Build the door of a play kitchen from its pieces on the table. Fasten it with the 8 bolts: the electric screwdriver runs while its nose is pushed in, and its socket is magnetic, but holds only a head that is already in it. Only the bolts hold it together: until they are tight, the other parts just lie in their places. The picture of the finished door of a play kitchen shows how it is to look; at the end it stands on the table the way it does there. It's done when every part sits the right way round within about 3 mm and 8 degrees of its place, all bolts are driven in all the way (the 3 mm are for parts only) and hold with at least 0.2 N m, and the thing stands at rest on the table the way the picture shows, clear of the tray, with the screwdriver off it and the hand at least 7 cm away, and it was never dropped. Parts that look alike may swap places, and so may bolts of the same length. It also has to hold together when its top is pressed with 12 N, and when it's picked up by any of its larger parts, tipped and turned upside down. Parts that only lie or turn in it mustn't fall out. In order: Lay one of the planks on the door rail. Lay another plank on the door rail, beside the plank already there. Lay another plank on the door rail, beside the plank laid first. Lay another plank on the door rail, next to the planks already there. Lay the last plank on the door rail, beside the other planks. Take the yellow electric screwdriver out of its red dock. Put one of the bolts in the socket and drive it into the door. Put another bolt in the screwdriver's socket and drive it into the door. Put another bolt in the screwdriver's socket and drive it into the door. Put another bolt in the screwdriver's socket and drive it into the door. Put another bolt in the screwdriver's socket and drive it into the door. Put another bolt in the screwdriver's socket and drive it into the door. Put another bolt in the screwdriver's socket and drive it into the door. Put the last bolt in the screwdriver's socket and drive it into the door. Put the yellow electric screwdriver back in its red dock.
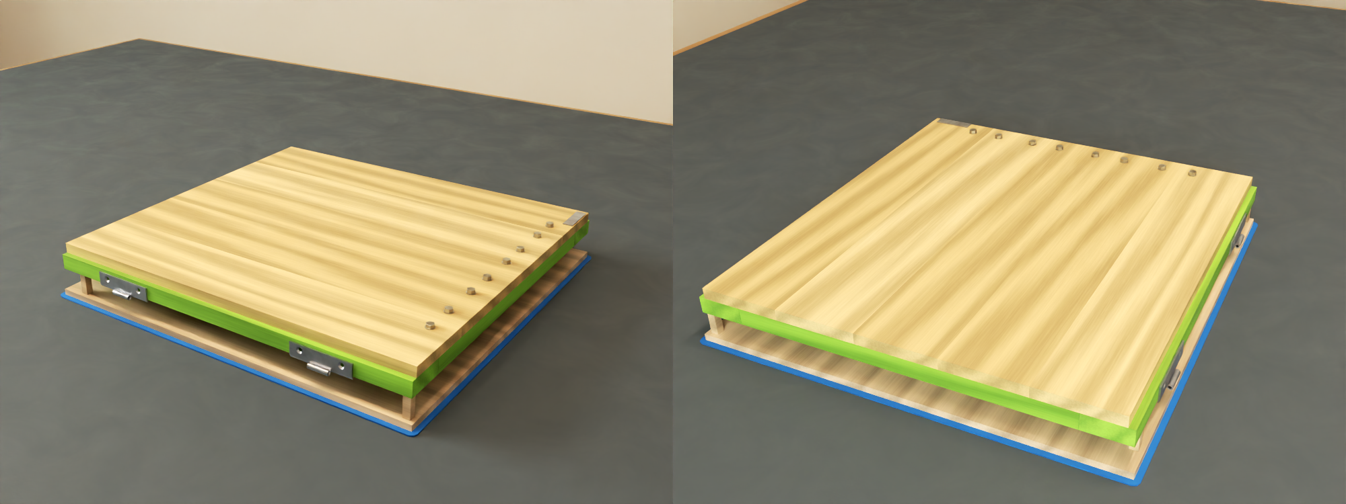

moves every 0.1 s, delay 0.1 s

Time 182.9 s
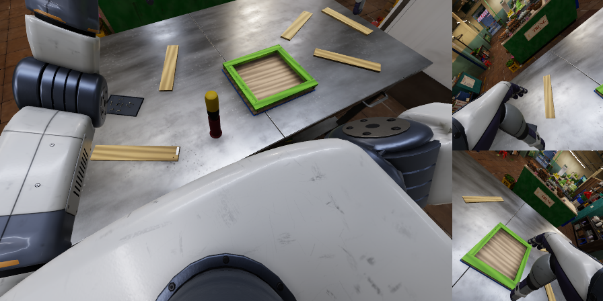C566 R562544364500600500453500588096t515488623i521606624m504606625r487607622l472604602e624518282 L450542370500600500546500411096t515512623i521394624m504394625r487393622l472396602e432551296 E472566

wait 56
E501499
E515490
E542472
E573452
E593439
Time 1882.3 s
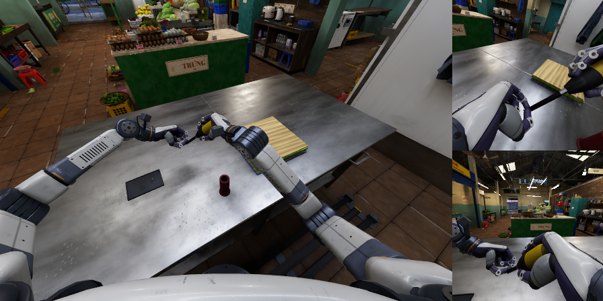C548 R476594356429566523491459591027t515523624i524565625m505566625r490543556l478542551e570621285 L456618363570567476471496404000t517459606i519446608m507455563r490457556l478458551e378587278 E500548

L499501500t502497498r500500501
L499501500
L498502500i500504498m500500501
L498503500
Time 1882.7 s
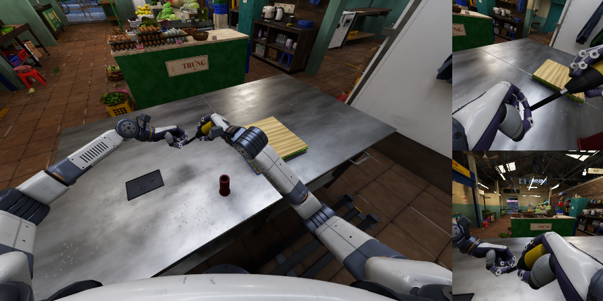C548 R476595356429566523491459591027t515523624i524565625m505566625r490543556l478542551e570621285 L456619363570567476471496404000t518459606i519446607m507455563r490457557l478459552e378588278 E500548

L497504501
L497504501
hold
L498501500
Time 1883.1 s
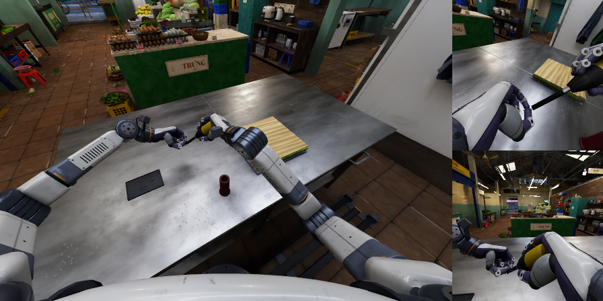C548 R475595356429566523491459591027t515523624i524565625m505566625r490543556l478542551e570621285 L455620363570567476471496404000t519460606i519447608m507455564r490457557l478459552e378588278 E500548

hold
hold
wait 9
Lt500497498
hold
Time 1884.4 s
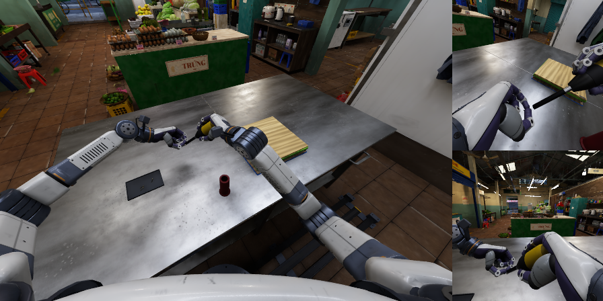C548 R476595356429566523491459591027t515523624i524565625m505566625r490543556l478542551e570621285 L454620364570567476471496404000t519460606i519447608m507455564r490457557l478459552e378588278 E500548

hold
hold
Rt502530490
hold
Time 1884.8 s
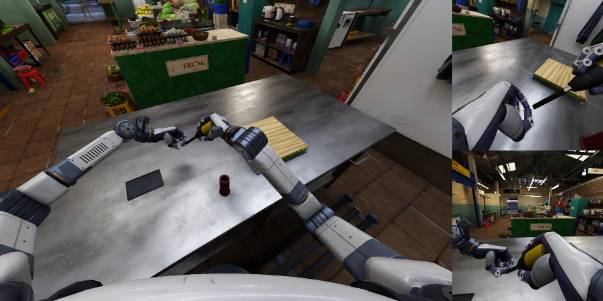C548 R476595356429566523491459591027t515523624i524565625m505566625r490543556l478542551e570621285 L454620364570567476471496404000t518460606i519447608m507455564r490457557l478459552e378588278 E500548

hold
hold
hold
hold
hold
hold
Rt503530490
hold
hold
hold
hold
hold
Rm500488495
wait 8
Lt500497498
Rt504530490
hold
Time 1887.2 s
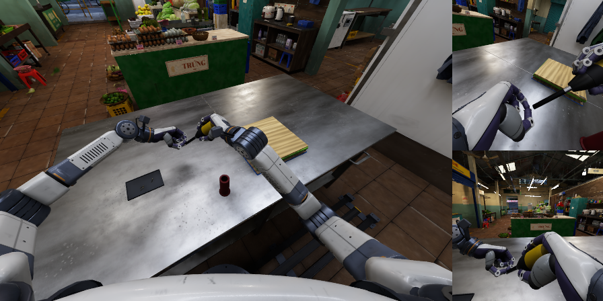C548 R476595356429566523491459591027t515523624i524565625m505566625r490543556l478542551e570621285 L454620364570567476471496404000t518460606i519447608m507455564r490457557l478459552e378588278 E500548

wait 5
Rt503530490
hold
hold
Li501504498
hold
hold
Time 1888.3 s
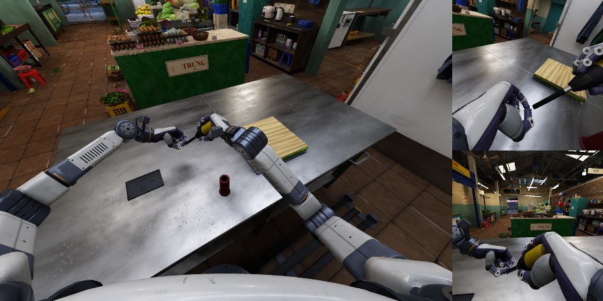C548 R476595356429566523491459591027t515523624i524565625m505566625r490543556l478542551e570621285 L454620364570567476471496404000t518460606i519447608m507455564r490457557l478459552e378588278 E500548

Lt499496498
hold
hold
hold
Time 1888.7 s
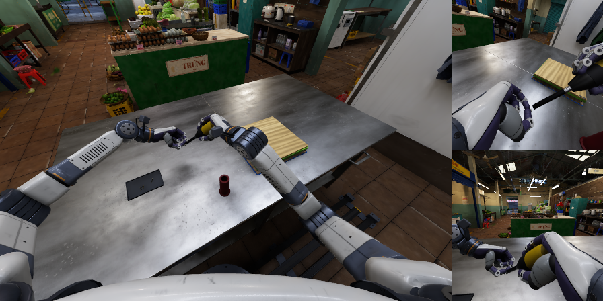C548 R476595356429566523491459591027t515523624i524565625m505566625r490543556l478542551e570621285 L454620364570567476471496404000t517460606i519447608m507455564r490457557l478459552e378588278 E500548

hold
Ri498488496
Lt501497498
hold
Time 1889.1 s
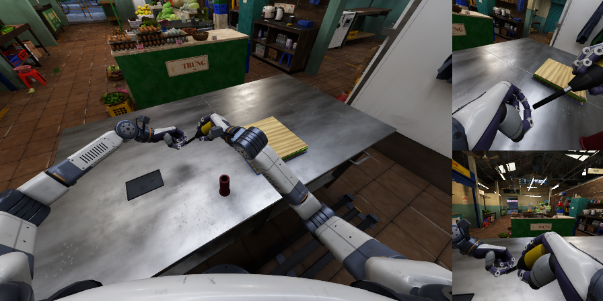C548 R476595356429566523491459591027t515523624i524565625m505566625r490543556l478542551e570621285 L454620364570567476471496404000t517460606i519447608m507455564r490457557l478459552e378588278 E500548

hold
hold
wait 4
Rt502530490
hold
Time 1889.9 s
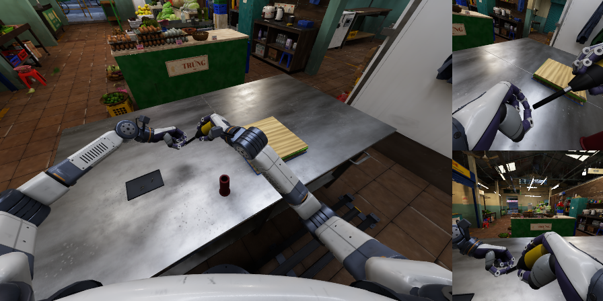C548 R476595356429566523491459591027t515523624i523565625m505566625r490543556l478542551e570621285 L454620364570567476471496404000t517460606i519447608m507455564r490457557l478459552e378588278 E500548

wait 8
Rt503530490
hold
hold
hold
hold
Lt501496499
hold
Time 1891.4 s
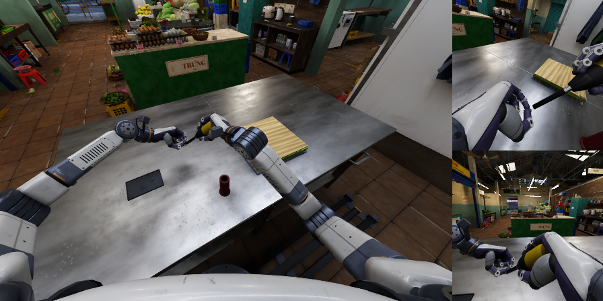C548 R476595356429566523491459591027t515523624i523565625m505566625r490543556l478542551e570621285 L454620364570567476471496404000t517460606i519447608m507455564r490457557l478459552e378588278 E500548

hold
hold
hold
hold
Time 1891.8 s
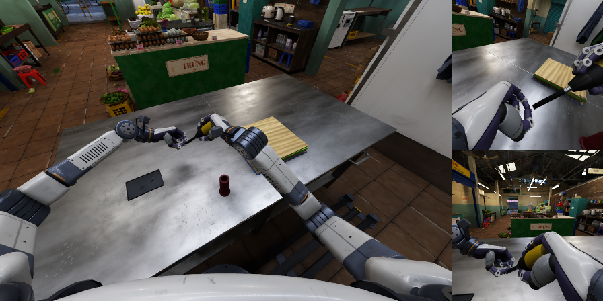C548 R476595356429566523491459591027t515523624i523565625m505566625r490543556l478542551e570621285 L454620364570567476471496404000t518460606i519447608m507455564r490457557l478459552e378588278 E500548

hold
hold
hold
hold
hold
Rt504530490
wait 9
Lt501496498
hold
hold
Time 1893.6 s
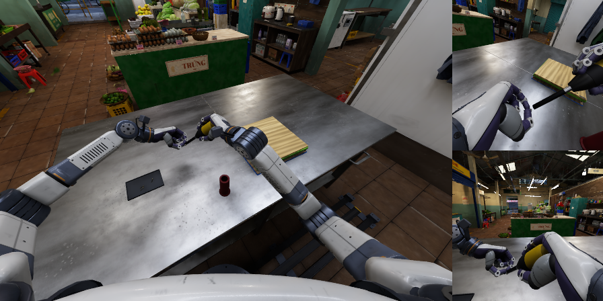C548 R476595356429566523491459591027t515523624i523565625m505566625r490543556l478542551e570621285 L454620364570567476471496404000t518460606i519447608m507455564r490457557l478459552e378588278 E500548

Rt503529490
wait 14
L499501500
R501498499 L492507500501500502500
R503496499 L483513499501500503500
R503496499 L477514493502500506500
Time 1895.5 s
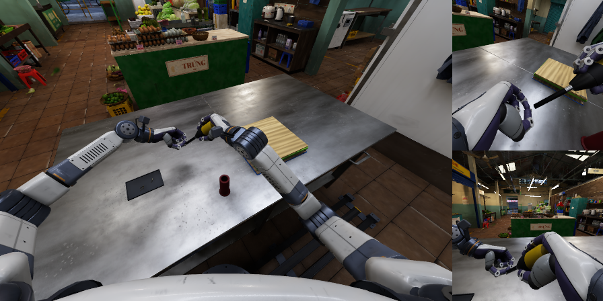C548 R476595356429566523491459591027t515523624i523565625m505566625r490543556l478542551e570621285 L453622364569568476471496404000t518460606i519447608m507455564r490457557l478459552e377588277 E500548

R503496498 L475512488504500510500
R503496498 L474509484505500512500
R504496498t502529490 L475507483505500513500
R504496499 L475508482505500513500i500503498
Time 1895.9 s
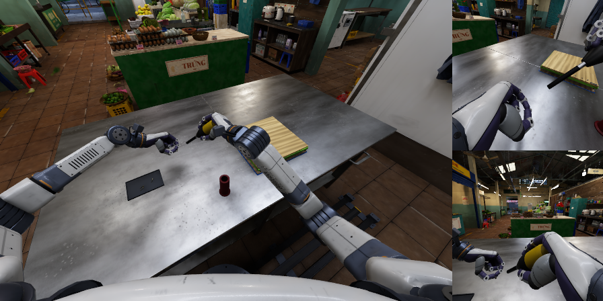C548 R477593356429566523491459591027t515523624i523565625m505566625r490543556l478542551e571620285 L441628359559579481472497404000t518460606i519447608m507455564r490457557l478459552e371584269 E500548

R503496499 L475509482505501512500
R503496499 L474509482504501512500
R503496499 L474508481505500513500
R503496499 L474506481505500513500
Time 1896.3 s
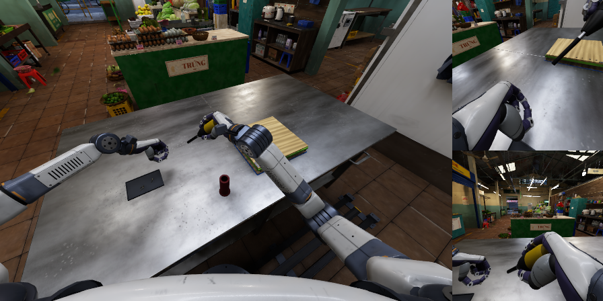C548 R478592355429566523491459591027t515523624i523565625m505566625r490543556l478542551e572620285 L430632352543589486472499404000t518460606i519447608m507455564r490457557l478459552e365578260 E500548

R502496498 L474505482505500512500
R502496498 L473504482505500512500
R503496499 L474504482505500513500
R503496499 L474504482505500513500
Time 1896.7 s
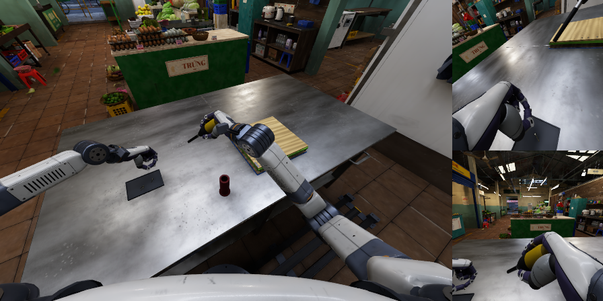C548 R479591355429566523491459591027t515523624i523565625m505566625r490543556l478542551e572620286 L418634344526596493472501404000t518459606i519447608m507455564r490457557l478459552e361570251 E500548

R503496498 L474503483505500513500
R503496498 L475505483505501512500
R504496499 L477508484504501511500
R504495499 L482516487503500509500
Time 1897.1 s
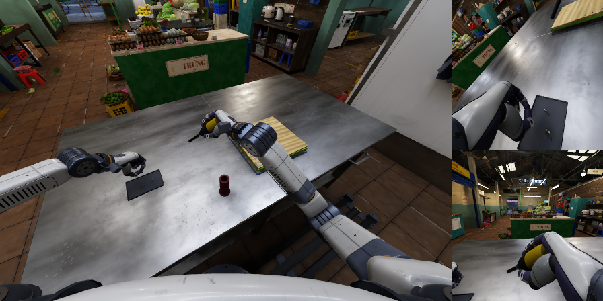C548 R481590354429566523491459591027t515523624i523565625m505566625r490543556l478542551e573619286 L406636337508600501471503404000t518459606i519447608m507455564r490457557l478459552e358563244 E500548

R503495499 L488522491502500506500
R503496499t503529490 L494526495501500503500
R503497499 L498524499
L500515500
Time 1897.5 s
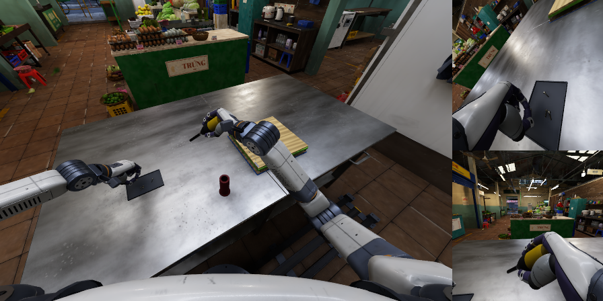C548 R482588354429566523491459591027t515523624i523565625m505566625r490543556l478542551e574619286 L402645334501600503471503404000t518459606i519447608m507455564r490457557l478459552e359564244 E500548

R501498500
L500500500
hold
hold
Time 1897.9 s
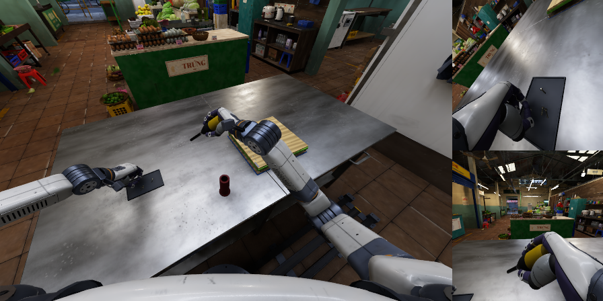C548 R482588354429566523491459591027t515523624i523565625m505566625r490543556l478542551e574619286 L402648334501600503471503404000t518459606i519447608m507455564r490457557l478459552e359565244 E500548

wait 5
L500501499
L500503499
L500504499
L500504500501500501500
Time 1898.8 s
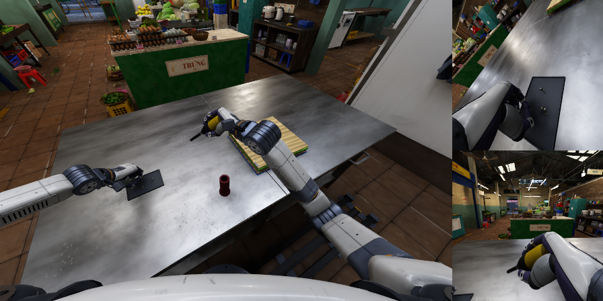C548 R482588354429566523491459591027t515523624i523565625m505566625r490543556l478542551e574619286 L402649334501600503471503404000t518459606i519447608m507455564r490457557l478459552e359566244 E500548

L500504500
L501504500
L500503500
L500500500
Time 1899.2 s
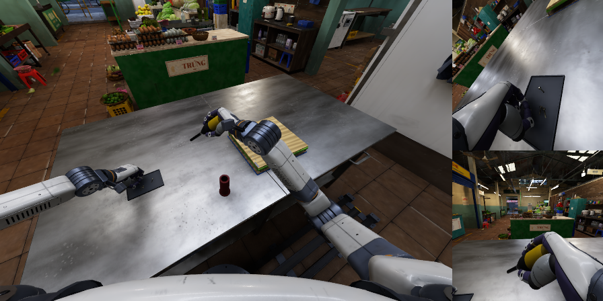C548 R482588354429566523491459591027t515523624i523565625m505566625r490543556l478542551e574619286 L402650335500600504471504404000t518459606i519446608m507455564r490457557l478459552e359567245 E500548

hold
Rt504529490
hold
L500500499
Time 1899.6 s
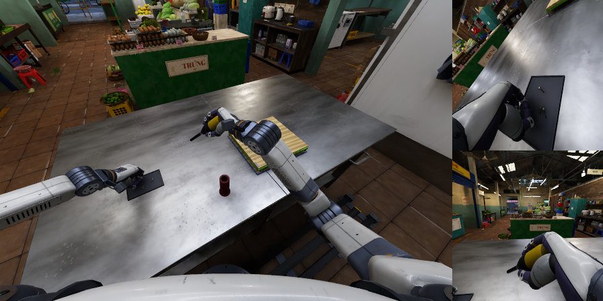C548 R482588354429566523491459591027t515523624i523565625m505566625r490543556l478542551e574619286 L402650334500600504471504404000t518459606i519447608m507455564r490457557l478459552e359566244 E500548

hold
hold
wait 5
L499502499
L499504499
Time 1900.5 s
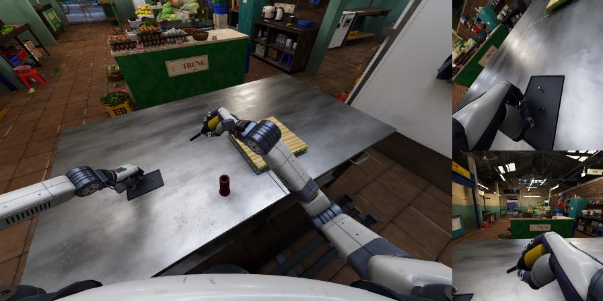C548 R482588354429566523491459591027t515523624i523565625m505566625r490543556l478542551e574619286 L402650334500600504471504404000t518459606i519447608m507455564r490457557l478459552e359566244 E500548

L500500500
hold
hold
hold
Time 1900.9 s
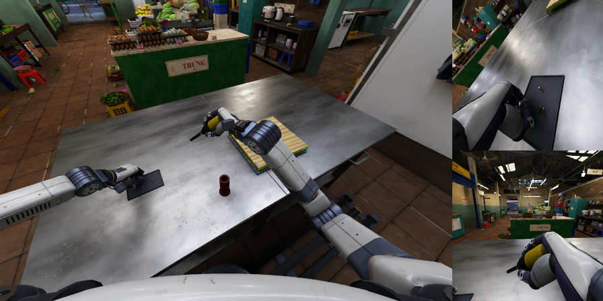C548 R482588354429566523491459591027t515523624i523565625m505566625r490543556l478542551e574619286 L402650334500600504471504404000t518459606i519446608m507455564r490457557l478459552e359566244 E500548

hold
Rt503529490
hold
hold
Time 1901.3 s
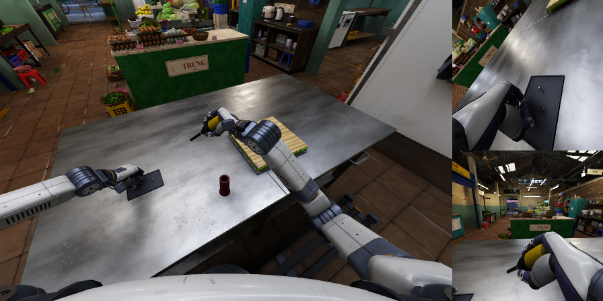C548 R482588354429566523491459591027t515523624i523565625m505566625r490543556l478542551e574619286 L402650334500600504471504404000t518459606i519446608m507455564r490457557l478459552e359566244 E500548

hold
hold
Rt502529491
L500501499
L500503499
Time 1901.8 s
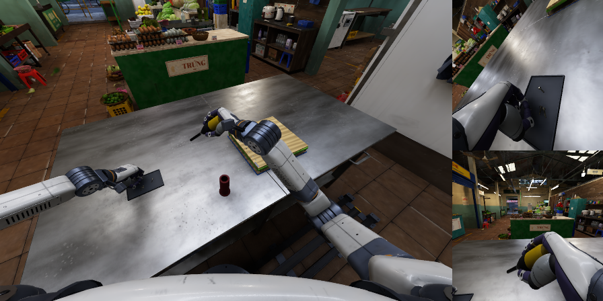C548 R482588354429566523491459591027t515523624i523565625m505566625r490543556l478542551e574619286 L402650334500600504471504404000t518459606i519446608m507455564r490457557l478459552e359566244 E500548

Rt503530490 L500500500
hold
hold
hold
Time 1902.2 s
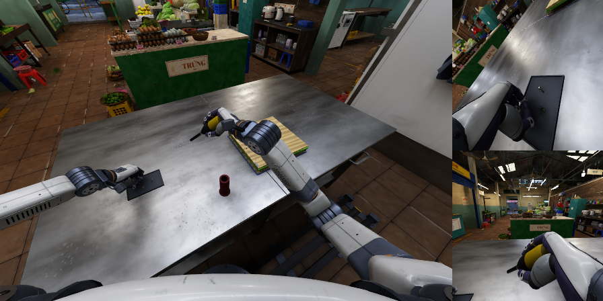C548 R482588354429566523491459591027t515523624i523565625m505566625r490543556l478542551e574619286 L402650334500600504471504404000t518459606i519446608m507455564r490457557l478459552e359566244 E500548

hold
Li501504498
hold
hold
